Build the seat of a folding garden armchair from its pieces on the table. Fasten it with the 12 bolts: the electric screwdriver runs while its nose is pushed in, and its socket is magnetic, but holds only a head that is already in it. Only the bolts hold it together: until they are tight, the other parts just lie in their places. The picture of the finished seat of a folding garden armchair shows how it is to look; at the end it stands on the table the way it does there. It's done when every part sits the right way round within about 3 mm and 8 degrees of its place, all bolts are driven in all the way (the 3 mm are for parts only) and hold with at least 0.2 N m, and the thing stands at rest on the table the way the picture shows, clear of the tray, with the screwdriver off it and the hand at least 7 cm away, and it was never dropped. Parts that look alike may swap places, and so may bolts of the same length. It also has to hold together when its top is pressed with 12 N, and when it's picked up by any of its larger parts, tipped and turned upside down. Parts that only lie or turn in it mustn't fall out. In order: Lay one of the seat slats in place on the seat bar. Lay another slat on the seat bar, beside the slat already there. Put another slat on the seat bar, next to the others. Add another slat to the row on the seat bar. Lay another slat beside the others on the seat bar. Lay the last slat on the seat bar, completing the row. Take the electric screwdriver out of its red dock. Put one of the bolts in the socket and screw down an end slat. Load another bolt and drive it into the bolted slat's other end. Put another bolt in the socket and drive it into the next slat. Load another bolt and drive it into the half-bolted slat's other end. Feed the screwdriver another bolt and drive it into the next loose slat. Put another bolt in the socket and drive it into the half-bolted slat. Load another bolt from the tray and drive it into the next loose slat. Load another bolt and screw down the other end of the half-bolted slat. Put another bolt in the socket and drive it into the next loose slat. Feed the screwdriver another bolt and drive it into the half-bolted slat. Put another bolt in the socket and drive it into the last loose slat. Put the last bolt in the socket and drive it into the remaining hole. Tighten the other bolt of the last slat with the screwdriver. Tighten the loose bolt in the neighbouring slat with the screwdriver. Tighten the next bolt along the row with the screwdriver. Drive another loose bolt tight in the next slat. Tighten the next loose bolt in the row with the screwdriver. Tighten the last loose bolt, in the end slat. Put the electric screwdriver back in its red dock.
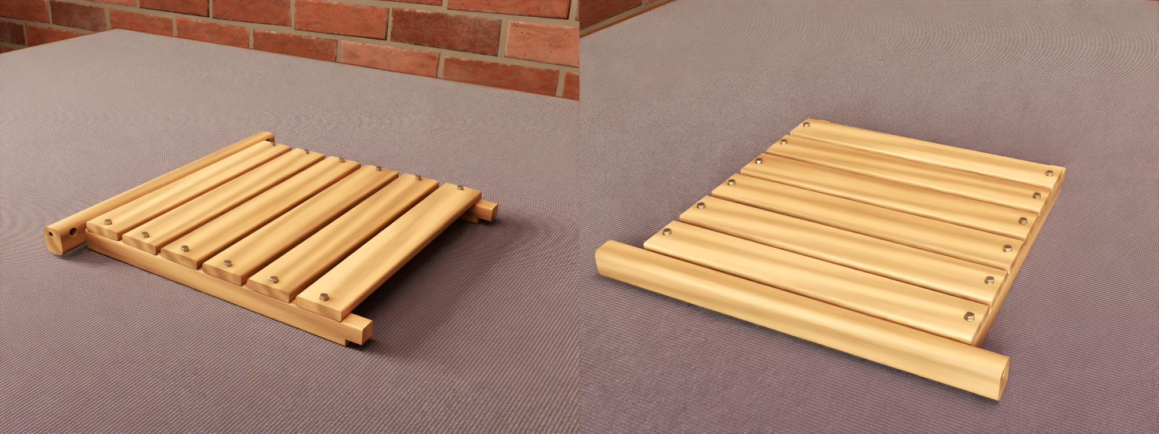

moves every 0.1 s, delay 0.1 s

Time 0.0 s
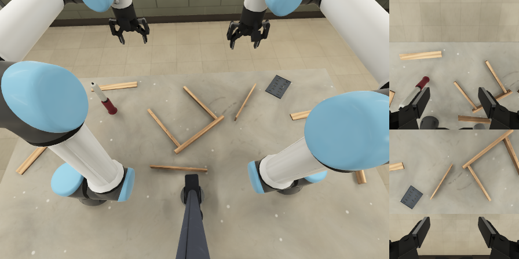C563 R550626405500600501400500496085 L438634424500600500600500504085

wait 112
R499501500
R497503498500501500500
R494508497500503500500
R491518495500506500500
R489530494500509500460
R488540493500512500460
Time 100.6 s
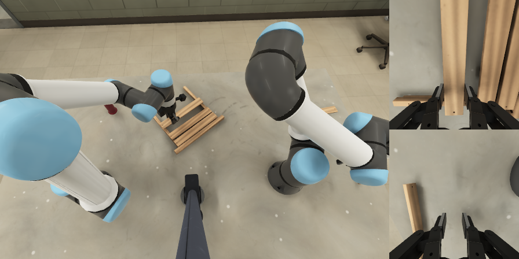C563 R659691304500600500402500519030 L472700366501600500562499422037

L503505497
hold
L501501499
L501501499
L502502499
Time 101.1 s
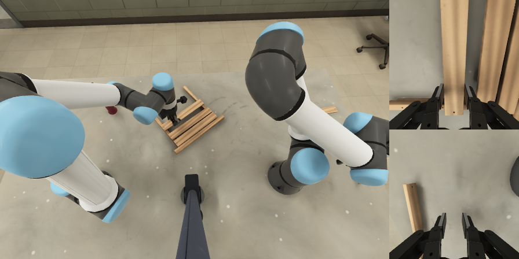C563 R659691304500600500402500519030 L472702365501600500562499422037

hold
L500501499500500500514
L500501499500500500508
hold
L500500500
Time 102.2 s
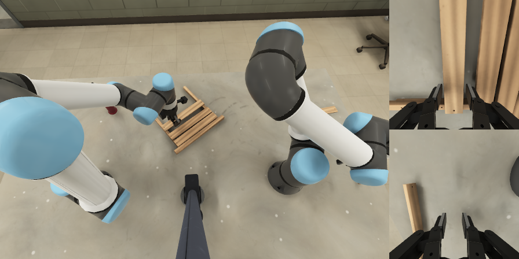C563 R659691304500600500402500519030 L473701365501600500562499421045

L504495508500522500500
L505499511500527500500
L505500513500530500500
L505500513500531501500
L506500513501531500540
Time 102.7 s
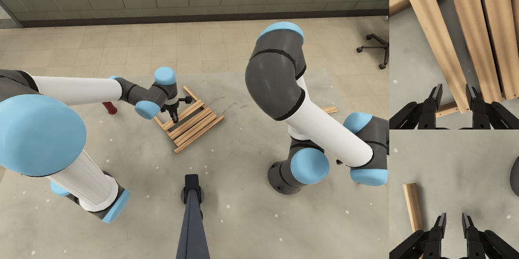C563 R659691304500600500402500519030 L475699369501600499525499403045

L505501512501531500500
L505502512501531500500
L505502512500531500500
L505502513500531500500
L505503513500531500500
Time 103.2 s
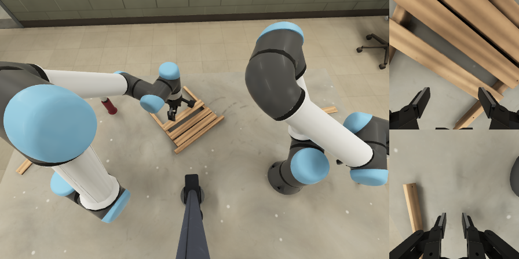C563 R659691304500600500402500519030 L478700375500600500472500404085

L506504512501529500500
L505505510501526500500
L504505508501521500500
L503508503500512500500
L502509499
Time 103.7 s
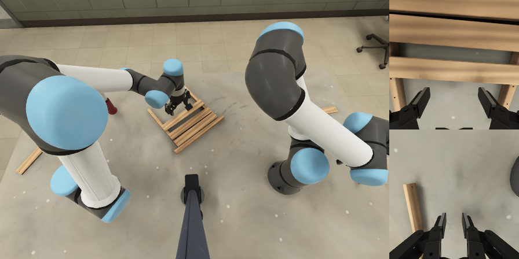C563 R659691304500600500402500519030 L481702382500600500424500435085

L501507498500501499500
L502504498
L502502497
L502501497
L502500497
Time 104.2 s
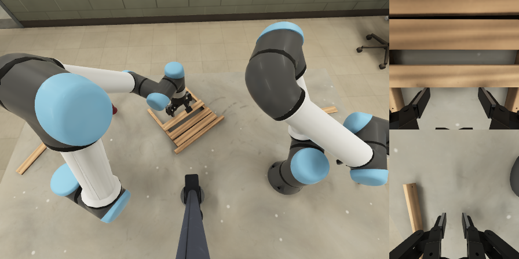C563 R659691304500600500402500519030 L482705381500600500421500438085

L503500497
L503500497
L502500498
L502499498
L502499497
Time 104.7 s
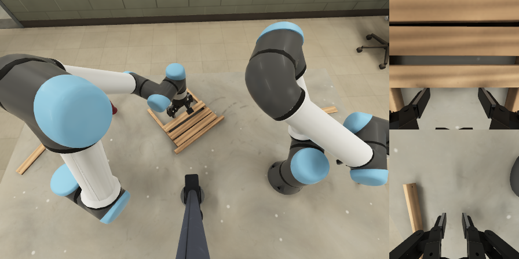C563 R659691304500600500402500519030 L483705380500600500421500438085

L502500498
L501500499
L501500499
hold
hold
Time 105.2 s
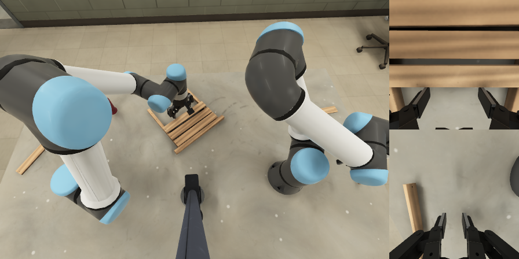C563 R659691304500600500402500519030 L484705379500600500422500438085

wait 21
L500500499
hold
hold
L501500499
hold
hold
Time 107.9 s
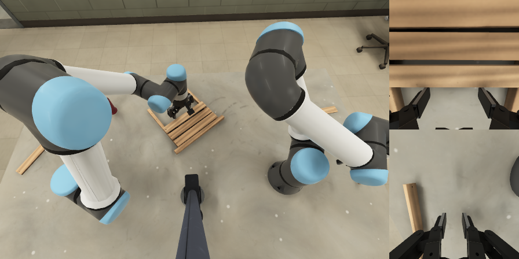C563 R659691304500600500402500519030 L484705378500600500422500438085

L500500499
hold
hold
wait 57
R503500499
R512499498 L499498501
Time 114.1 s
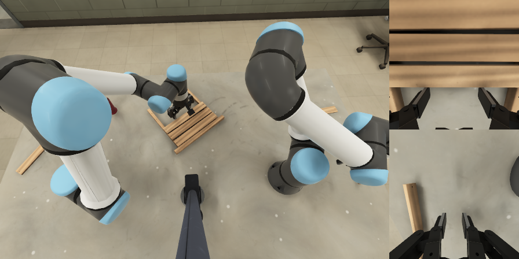C563 R659691304500600500402500519030 L484705378500600500422500438085

R522498497 L499495502
R533498496 L498490503
R539499495 L498483503501499500500
R539502495 L499474502502499500500
R534506495 L501467500504498499500
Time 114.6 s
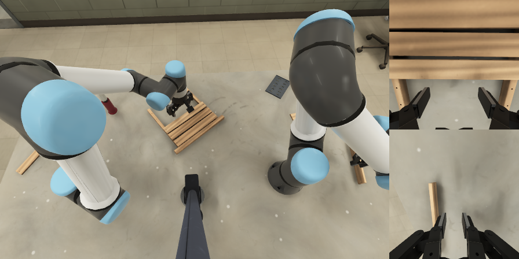C563 R675690302499600500402499518030 L484699379501600501422501437085

R528510496 L503461498508495497500
R520514497 L505459495511493495473
R510518498 L508458492514491493500
R503520499 L511457490516490492500
R500517500 L513458488515490491500
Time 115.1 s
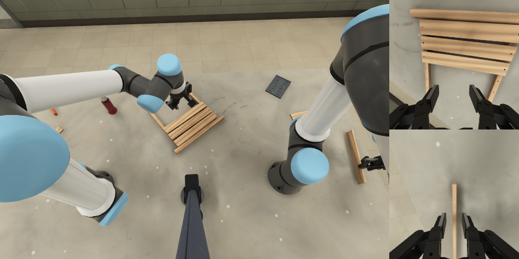C563 R686698300499600500402499519030 L486677376509597521431521430057

R499513500 L515459487514490489500
R500510500 L516460488513490487500
R500508500 L519463489512491487500
R500505500 L521470492511492488500
R500503500500500499470 L521478495509493489500
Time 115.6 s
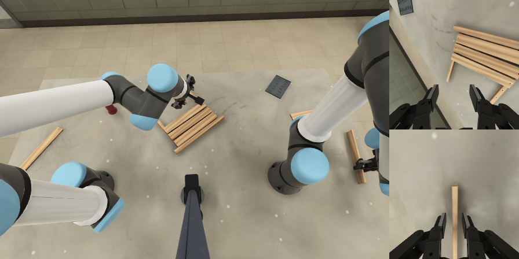C563 R686704300500600500402500519030 L494657370522587545451549428058

L517489500505496492500
L512496502503498495500
hold
hold
hold
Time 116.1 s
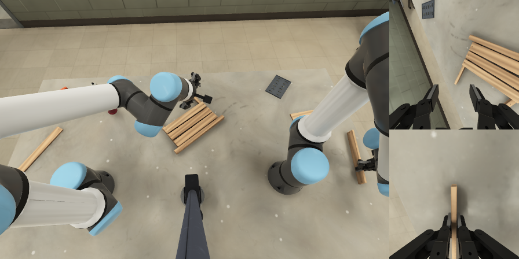C563 R686704300501600500402501519007 L502651369529579554463562430058

hold
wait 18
R500499500
R500494500
R500488500
R499479502
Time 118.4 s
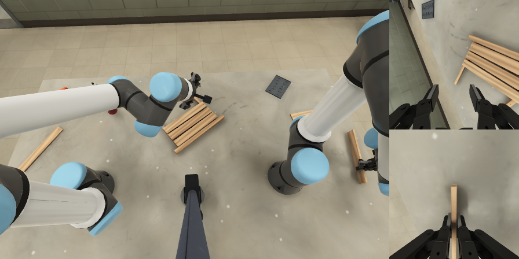C563 R686703300501600500402501519007 L502651369529579554463562430058

R498473506500499501500
R494471515500498501500
R488473524501497502500
R481476531503494503500
R474479536505491505500
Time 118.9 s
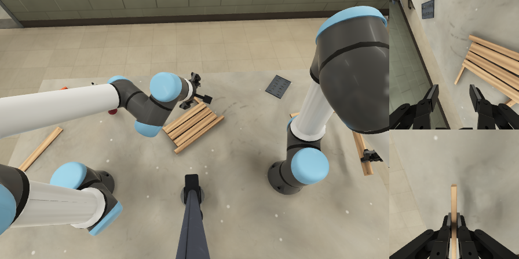C563 R682689308500600501401500515007 L502651369529579554463562430058

R469481537505489507500
R466483536505488508500
R462485534505488508500
R460487532505488508500
R458488530504488509500
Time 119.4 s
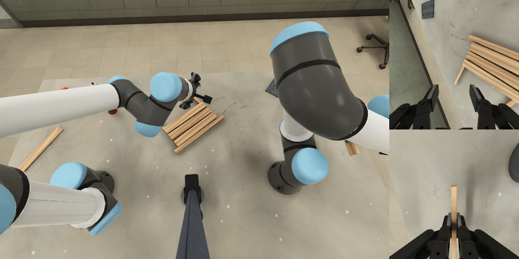C563 R664679327488599507401489493007 L502651369529579554463562430058

R457489529503488509500
R456489528502488509500
R455490528501488510500
R455491526501488510500
R454492525500489510500
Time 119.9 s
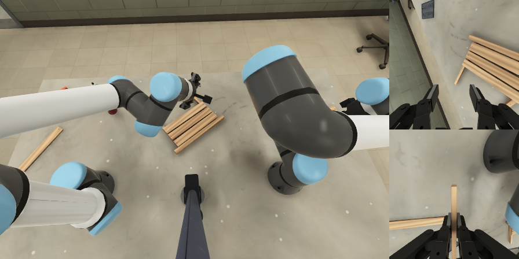C563 R641674343472596506408474471007 L502651369529579554463562430058

R453492524499489509500
R453492523499488509500
R453492522498488509500
R452492521497489509500
R451493520497489509500
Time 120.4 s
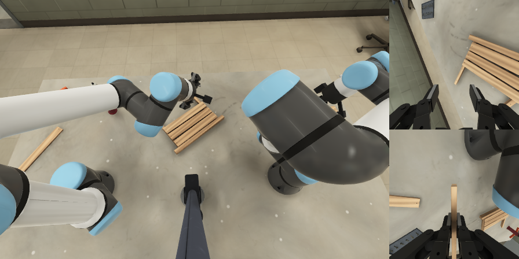C563 R615669356458590494421460453007 L502651369529579554463562430058

R451494520496489509500
R451494518495489509500
R451494517495489508500
R450494517494489507500
R450495516493489506500
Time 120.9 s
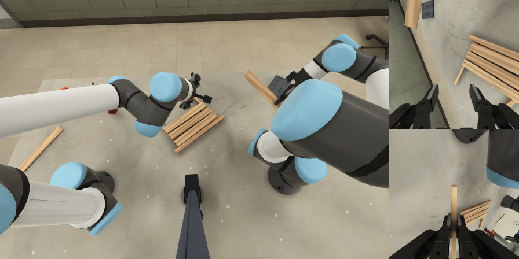C563 R589665367449583476439446443007 L502651369529579554463562430058

R450495514493489506500
R450496513493489506500
R449496512492489505500
R450497509491490504500
R450497506491490503500
